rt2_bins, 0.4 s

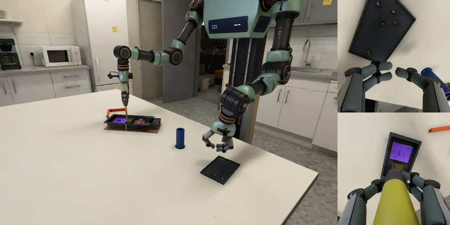R 567 -299 945, 0 -3 -100, -49 -87 3, 28, tips 0 -23 146, 12 23 146, -12 21 146. L 435 222 819, -5 -28 -96, 65 -74 18, 5, tips 0 12 129, 12 -11 131, -12 -10 131. Base. Camera 996 618 1221, -59 -73 -35, -78 63 0

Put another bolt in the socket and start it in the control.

0 128 128 128 128 128 128 229 128 128 128 128 128 128 128 128 128 111 152 131 157 146 174 244 128 128 128 128 128 128 128 128 128 128 128 128
